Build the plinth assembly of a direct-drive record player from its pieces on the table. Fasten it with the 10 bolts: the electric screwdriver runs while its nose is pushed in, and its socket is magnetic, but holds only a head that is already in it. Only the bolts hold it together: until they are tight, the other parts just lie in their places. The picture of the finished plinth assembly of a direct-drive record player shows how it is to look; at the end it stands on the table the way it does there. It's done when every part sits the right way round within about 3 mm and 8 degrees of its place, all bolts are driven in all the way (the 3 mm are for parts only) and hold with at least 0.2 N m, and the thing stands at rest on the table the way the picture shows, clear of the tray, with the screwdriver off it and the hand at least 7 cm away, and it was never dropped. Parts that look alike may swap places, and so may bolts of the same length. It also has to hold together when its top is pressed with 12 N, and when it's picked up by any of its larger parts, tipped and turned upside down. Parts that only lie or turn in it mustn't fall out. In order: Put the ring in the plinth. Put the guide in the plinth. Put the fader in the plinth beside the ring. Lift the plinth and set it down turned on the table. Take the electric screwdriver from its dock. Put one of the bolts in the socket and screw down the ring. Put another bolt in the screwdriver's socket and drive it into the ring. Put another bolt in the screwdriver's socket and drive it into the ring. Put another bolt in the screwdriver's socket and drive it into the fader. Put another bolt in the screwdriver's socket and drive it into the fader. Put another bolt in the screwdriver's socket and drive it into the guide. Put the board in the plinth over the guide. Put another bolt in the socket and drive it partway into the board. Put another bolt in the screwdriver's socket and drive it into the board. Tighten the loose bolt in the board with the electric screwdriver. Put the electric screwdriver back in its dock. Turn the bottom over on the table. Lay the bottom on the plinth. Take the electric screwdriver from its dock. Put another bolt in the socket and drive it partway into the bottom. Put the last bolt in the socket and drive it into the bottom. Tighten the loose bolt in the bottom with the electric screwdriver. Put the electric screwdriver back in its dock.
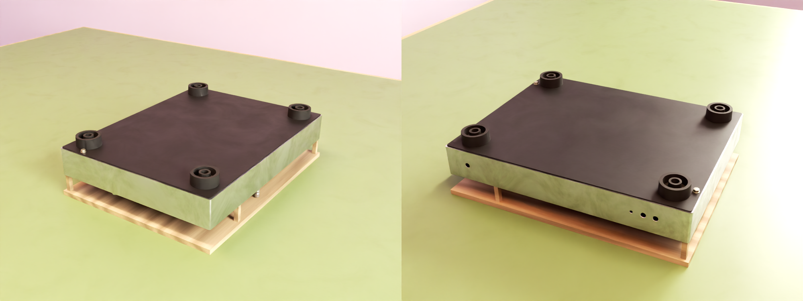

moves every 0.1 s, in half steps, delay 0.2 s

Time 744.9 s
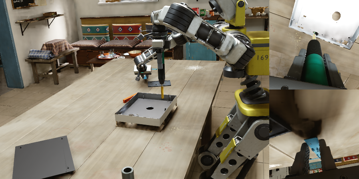C521 R507663733516570569403499522020e560589688 L522601574500600500527500596031e533539503

R470504419500512500500
R479508439500510500500
R489512459500506500500
R496514480
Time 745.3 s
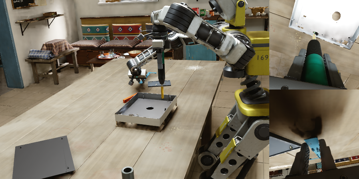C521 R499664712523571567405500532020e550593674 L522601574500600500527500596031e533539503

R500516491
hold
hold
R500504500
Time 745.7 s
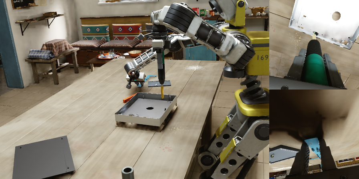C521 R498667708524571567406500534020e549595672 L522601574500600500527500596031e533539503

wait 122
R500504500500500500516
hold
R500504500
hold
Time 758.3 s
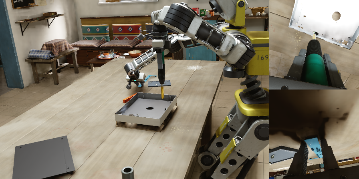C521 R498667708524570567406499534036e549595671 L522601574500600500527500596031e533539503

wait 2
R502498501
R502484501497500501500
R504470506497504505500
R513470515494514513500
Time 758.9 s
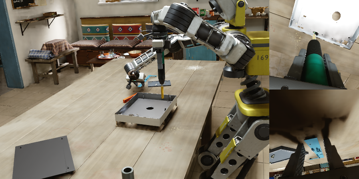C521 R498665708524571567406500534036e549594672 L522601574500600500527500596031e533539503

R520482523491522518500
R521492526490524522500
R520496527489526523500
R520496527489526523500
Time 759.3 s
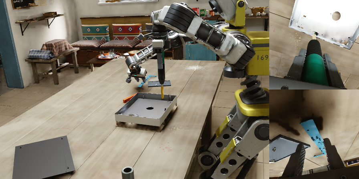C521 R501661712523577559412491547036e554589681 L522601574500600500527500596031e533539503

R520496527489526523500
R522496528489526523500
R524496529489526523500
R523496526489526523500
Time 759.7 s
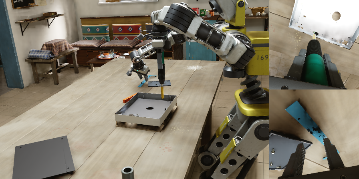C521 R506660718519585548426481564036e562586690 L522601574500600500527500596031e533539503

R520496527490526522500
R520496527488526521500
R522494528487524523500
R521494530489524523500e545488526
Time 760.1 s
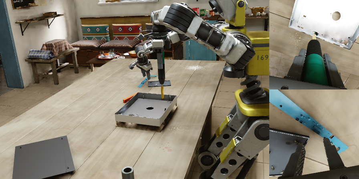C521 R510659723514591539441476577036e569585695 L522601574500600500527500596031e533539503

R519494529489526523500
R518496527489526523500
R521496526490526522500
R518494527490526522500
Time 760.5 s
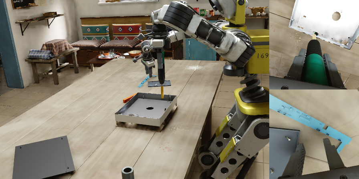C521 R515658730502596528465475590036e581583702 L522601574500600500527500596031e532538503

R517494528489526523500
R518494531489526523500
R518494531489526523496
R517494528491524524500
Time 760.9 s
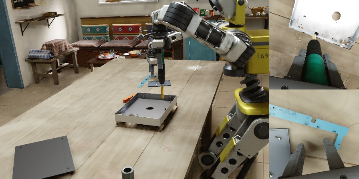C521 R519657736490597521488478597036e591582705 L522601574500600500527500596031e532538503

R519494529491524524500
R518494531489526523500
R518494531489526523500
R520494532489526523500
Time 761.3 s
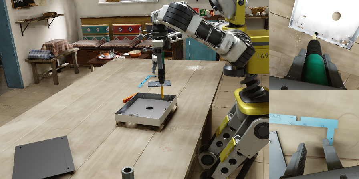C521 R522656741478596517507484599032e598582707 L522601574500600500527500596031e532538503

R518492531489524523500
R515498529490522520500
R510504525492518516500
R502508514496510509500
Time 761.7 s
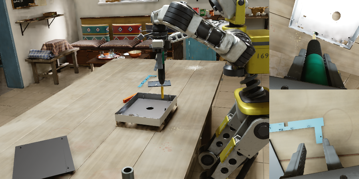C521 R527654749463592515529497595032e607582708 L522601574500600500527500596031e532538503

R497510505
R496506500500500500500
hold
hold
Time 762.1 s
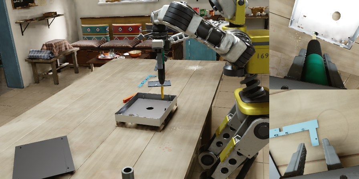C521 R526656751460591514534500594032e607582708 L522601574500600500527500596031e532538503

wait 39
R501508498
R501520498
R501530498
R498534499500502500500
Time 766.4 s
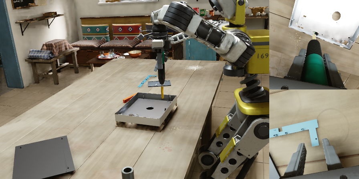C521 R527658751460591514534500594032e606583708 L522601574500600500527500596031e532538503

R494534499
R492528503
R492520503
R495510502
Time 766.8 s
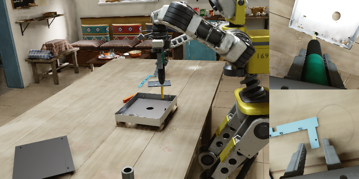C521 R526665751461591515535500594032e603585708 L522601574500600500527500596031e532538503

R497506501
R499506502
R497506501
hold
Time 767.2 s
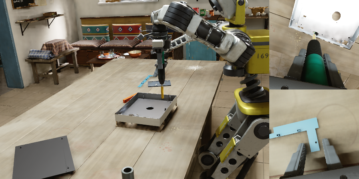C521 R525667751461591515535500594032e601586707 L522601574500600500527500596031e532538503

hold
R500498500500500500497
hold
R502500501500500500497
R502500501500500500497
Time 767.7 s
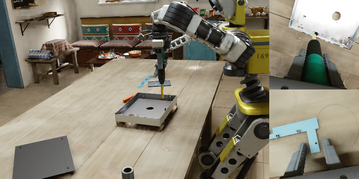C521 R524667751461591515535500594029e601587707 L522601574500600500527500596031e532538503

R500500500500500500497
R500500500500500500497
R500500500500500500497
R500500500500500500497
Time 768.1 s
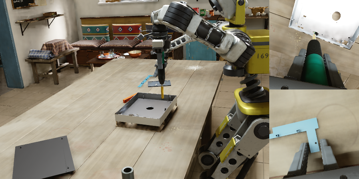C521 R524667751461591515535500594023e601587707 L522601574500600500527500596031e532538503

R500500500500500500497
R500500500500500500497
R500500500500500500497
R500500500500500500497
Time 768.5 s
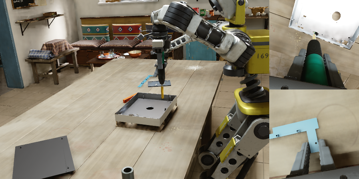C521 R525667751461591515535500594017e601587707 L522601574500600500527500596031e532538503

hold
R500500500500500500497
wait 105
R500490500
R503472499
R501456489502494501500
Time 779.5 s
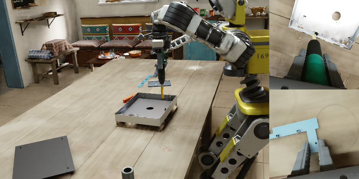C521 R524667751461591515535500594016e601586707 L522601574500600500527500596031e532538503

R498450468500484500500
R492454447500476500500
R487466430500468500500
R486474418500464500500
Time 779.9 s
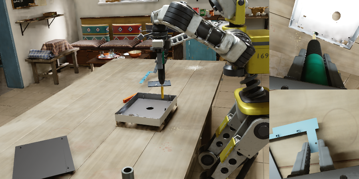C521 R524657745459591511525499597016e607582708 L522601574500600500527500596031e532538503

R485478415500462500500
R487478416498462499500
R487478416498462499500
R489476417500462500500
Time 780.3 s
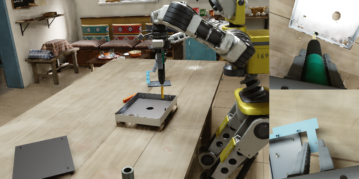C521 R521652727458591500497499600016e611581708 L522601574500600500527500596031e532538503

R488476419500462500500
R490478420498462499500
R492478416498462499500
R494480415500462500500
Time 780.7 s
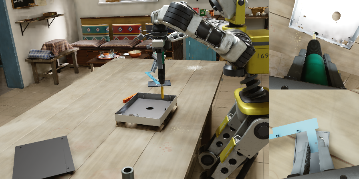C521 R518646709460591488469499595016e610580709 L522601574500600500527500596031e532538503

R493482417500464500500
R491486418500464500500e474496499
R491490418501462498500
R491490418498462499500
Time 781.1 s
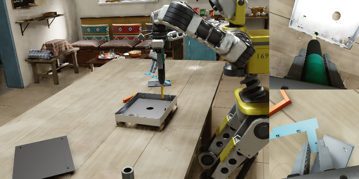C521 R517642691465591478444499583016e607580708 L522601574500600500527500596031e532537503

R494492420498462499500
R495492418500462500500
R494490420500464500500e457500493
R494490420500464500500
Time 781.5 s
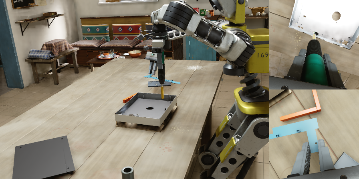C521 R515641675472591470425499566016e601581708 L522601574500600500527500596031e532537503

R493492421500462500500
R493494421498462499500
R493494421498462499500
R493496419500462500500e440500478
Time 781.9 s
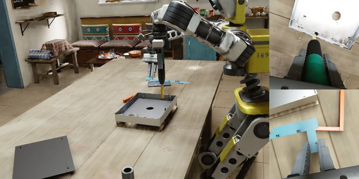C521 R514639656483591462408499539016e589582705 L522601574500600500527500596031e532537503

R490496420500464500500
R492496421501464498500
R493498419500462500500
R495500418500462500500
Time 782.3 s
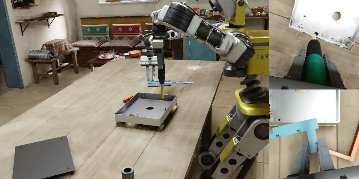C521 R512638638495591460401500511016e575582699 L522601574500600500527500596031e533538503

R494500420500464500500
R493502421500464500500
R493502423500464500500
R492504425500462500500
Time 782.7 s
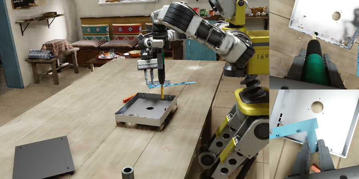C521 R510638623505591460401500486016e565583692 L522601574500600500527500596031e532538503

R492508425500462500500
R494510424500464500500
R493512423500464500500
R491512422500462500500e456500417
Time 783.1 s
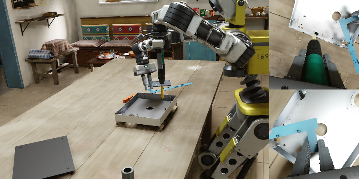C521 R508640604518591464410500456016e549586675 L522601574500600500527500596031e532538503

R491512422500462500500
R492512425499464502500
R494514426500464500500
R491514427502464501500
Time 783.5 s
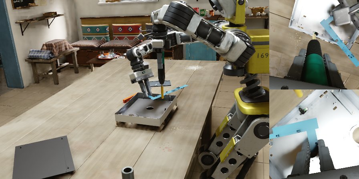C521 R506643588528591470426500432016e541587656 L522601574500600500527500596031e532537503

R490516424502462501500
R491518427499464502500
R492520434499468502500
R493526446500472500500
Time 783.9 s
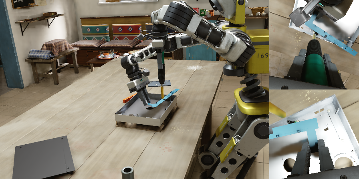C521 R505645573535591478446501416016e537587638 L522601574500600499527500596031e532537503

R499538466500484500500
R502544487
R500536500501500503500
R498520499
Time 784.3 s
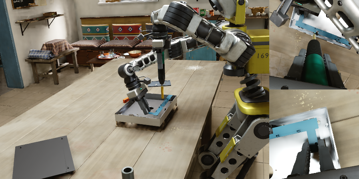C521 R504652563538591484460501408016e541590614 L522601574500600500527500596031e532537503

hold
R499502502
R499500502
hold
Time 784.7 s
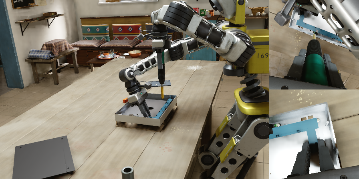C521 R504656563537592484460500408016e542592612 L522601574500600500527500596031e532537503

hold
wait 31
R502500501
R503500504
R503502504
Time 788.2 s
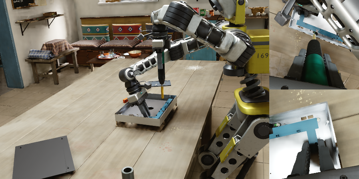C521 R504656564537592484460501408016e542592612 L522601574500600500527500596031e532537503

hold
R504502500
R505502498
R505502498
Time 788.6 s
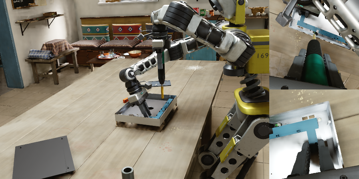C521 R505657564537592484460501408016e541592615 L522601574500600500527500596031e532537503

R506502496
R507502499
R507500499
R505502498
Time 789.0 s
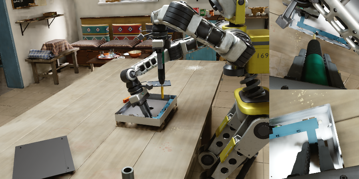C521 R506657564537592484460501408016e541593616 L522601574500600500527500596031e532537503

R505502498
R505504498
R504504500
hold
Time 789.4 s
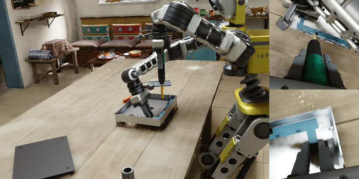C521 R507658563537592484460501408016e540593617 L522601574500600500527500596031e532537503

R500502500
hold
R500502500
hold
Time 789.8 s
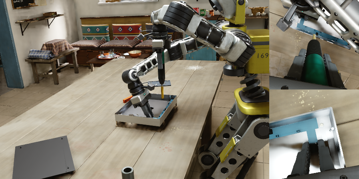C521 R507658563537592484460501408016e540594618 L522601574500600500527500596031e532537503

hold
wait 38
R503498499
hold
hold
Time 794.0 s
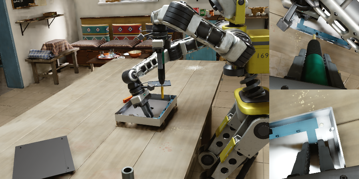C521 R507658563537592484460501408016e540594618 L522601574500600500527500596031e532537503

R500502500
hold
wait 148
R503502499500500500508
hold
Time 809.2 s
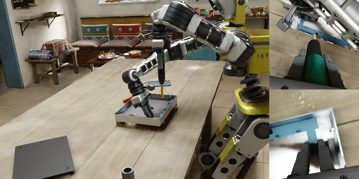C521 R507658563537592484460500408016e540594618 L522601574500600500527500596031e532537503

R500502500
hold
hold
R500500500
